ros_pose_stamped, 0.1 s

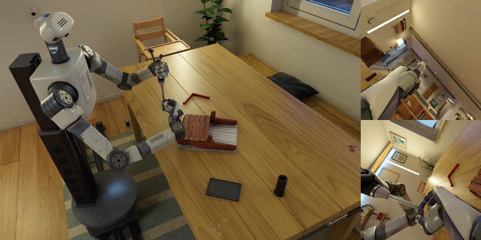R 480 46 207, -72 64 26, 64 76 -10, 0, tips 19 41 106, 19 53 107, 7 45 62, -10 43 56, -22 42 51. L 458 -3 416, -45 -86 23, -87 37 -33, 0, tips 69 -93 80, 22 -49 86, 5 -41 80, -11 -41 78, -29 -44 74. Base. Camera 565 -1159 1037, 0 78 -63, 100 -6 -7
right_pose: {position: {x: 0.4796, y: 0.0455, z: 0.2070}, orientation: {x: -0.243, y: -0.556, z: -0.242, w: 0.757}}
right_gripper: {position: 0.0000}
right_thumb: {thumb_x: 0.0188, thumb_y: 0.0411, thumb_z: 0.1057}
right_index: {index_x: 0.0189, index_y: 0.0534, index_z: 0.1074}
right_middle: {middle_x: 0.0068, middle_y: 0.0447, middle_z: 0.0624}
right_ring: {ring_x: -0.0100, ring_y: 0.0432, ring_z: 0.0558}
right_little: {little_x: -0.0223, little_y: 0.0421, little_z: 0.0506}
left_pose: {position: {x: 0.4575, y: -0.0029, z: 0.4158}, orientation: {x: 0.224, y: -0.577, z: 0.515, w: 0.593}}
left_gripper: {position: 0.0000}
left_thumb: {thumb_x: 0.0687, thumb_y: -0.0932, thumb_z: 0.0798}
left_index: {index_x: 0.0219, index_y: -0.0487, index_z: 0.0856}
left_middle: {middle_x: 0.0048, middle_y: -0.0411, middle_z: 0.0798}
left_ring: {ring_x: -0.0111, ring_y: -0.0408, ring_z: 0.0779}
left_little: {little_x: -0.0288, little_y: -0.0444, little_z: 0.0739}
base: {forward: 0.0000, left: 0.0000, turn_left: 0.000}

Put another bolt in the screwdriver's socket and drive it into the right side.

right_pose: {position: {x: 0.4790, y: 0.0465, z: 0.2081}, orientation: {x: -0.281, y: -0.538, z: -0.294, w: 0.739}}
right_thumb: {thumb_x: 0.0208, thumb_y: 0.0541, thumb_z: 0.0968}
right_index: {index_x: 0.0210, index_y: 0.0422, index_z: 0.1004}
right_ring: {ring_x: -0.0101, ring_y: 0.0433, ring_z: 0.0557}
right_little: {little_x: -0.0220, little_y: 0.0421, little_z: 0.0505}
left_pose: {position: {x: 0.4573, y: -0.0026, z: 0.4155}, orientation: {x: 0.225, y: -0.581, z: 0.513, w: 0.590}}
left_thumb: {thumb_x: 0.0647, thumb_y: -0.0954, thumb_z: 0.0801}
left_index: {index_x: 0.0218, index_y: -0.0473, index_z: 0.0831}
left_middle: {middle_x: 0.0048, middle_y: -0.0415, middle_z: 0.0742}
left_ring: {ring_x: -0.0111, ring_y: -0.0408, ring_z: 0.0743}
left_little: {little_x: -0.0288, little_y: -0.0441, little_z: 0.0723}
base: {forward: 0.0001, left: -0.0001, turn_left: 0.000}
